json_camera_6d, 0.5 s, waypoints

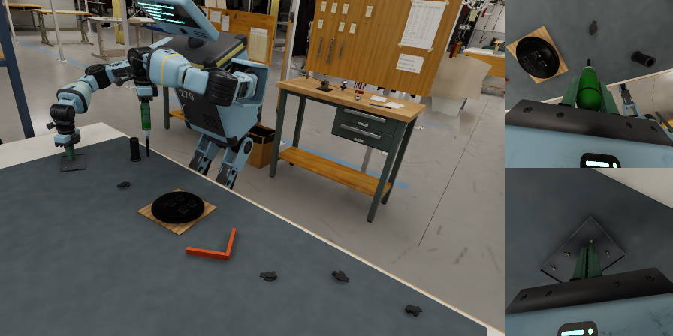R -804 -46 1402, -10 88 47, 9 -46 88, 2. L -396 -193 1172, -10 87 48, -37 -48 80, 33. Base. Camera 1466, 10 -88 -47
{"right": {"position": [-0.804, -0.046, 1.402], "rotation": [-0.991, -0.127, 0.035, 0.090, -0.459, 0.884], "gripper": 0.002}, "left": {"position": [-0.396, -0.193, 1.172], "rotation": [-0.923, 0.101, -0.372, -0.373, -0.475, 0.797], "gripper": 0.033}, "base": [0.000, 0.000, 0.000]}

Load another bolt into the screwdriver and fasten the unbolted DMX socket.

{"right": {"position": [-0.800, -0.054, 1.398], "rotation": [-0.992, -0.119, 0.035, 0.086, -0.455, 0.886], "gripper": 0.000}, "left": {"position": [-0.396, -0.194, 1.171], "rotation": [-0.923, 0.101, -0.372, -0.373, -0.476, 0.797], "gripper": 0.000}, "base": [0.000, 0.000, 0.000]}
